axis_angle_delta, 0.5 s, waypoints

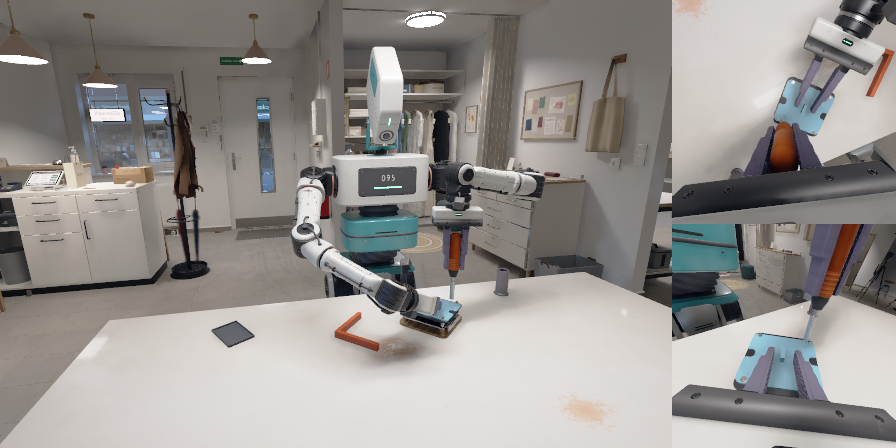R 409 44 65, -60 67 -44, 75 66 0, 35. L 406 112 176, -1 0 -100, -32 -95 0, 31. Base. Camera 1289 -387 535, -96 17 -24, 18 98 -2

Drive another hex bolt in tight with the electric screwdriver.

right position: 0.0 -0.2 -0.9; rotation: -0.88 -0.46 -0.10 1.2
left position: 0.8 0.5 -0.1; rotation: 0.56 -0.83 0.08 0.2; gripper: 2.1
base: 0.0 0.0 0.0
